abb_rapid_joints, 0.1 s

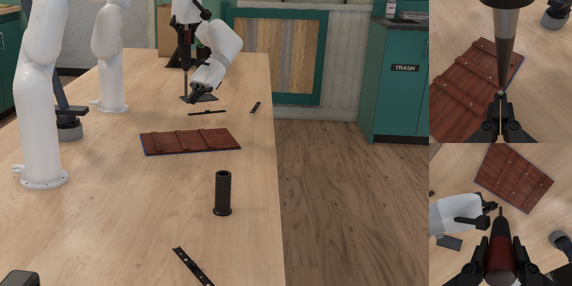R joints 24 18 35 80 -10 85 99, 394 111 338, 0 1 -100, -64 -77 -1, 34. L joints -4 17 12 122 38 76 37, 417 139 125, -48 -59 -65, -77 63 0, 2. Camera 629 -1479 593, -8 93 -37, 100 9 2
T_ROB_R: MoveAbsJ [24.3,17.8,35.4,79.7,-9.6,85.2,98.8], vmax, fine, tool0;
T_ROB_R: g_MoveTo 34.3;
T_ROB_L: MoveAbsJ [-4.2,16.6,11.7,121.9,38.3,76.5,37.0], vmax, fine, tool0;
T_ROB_L: g_MoveTo 1.7;

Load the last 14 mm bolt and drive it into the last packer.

T_ROB_R: MoveAbsJ [25.3,19.8,35.1,77.0,-10.7,86.1,99.0], vmax, fine, tool0;
T_ROB_R: g_MoveTo 0.0;
T_ROB_L: g_MoveTo 0.0;
